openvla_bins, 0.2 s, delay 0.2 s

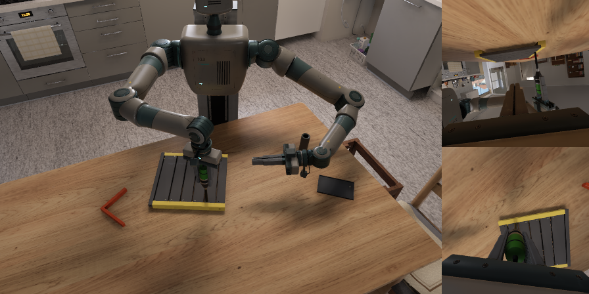R -60 126 1217, 2 70 72, -93 -26 28, 37. L 137 57 1303, -99 7 12, -4 71 -70, 2. Base. Camera 1114, -2 -70 -71

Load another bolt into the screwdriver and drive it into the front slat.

152 101 122 128 128 128 53 128 127 127 128 128 128 1 128 128 128
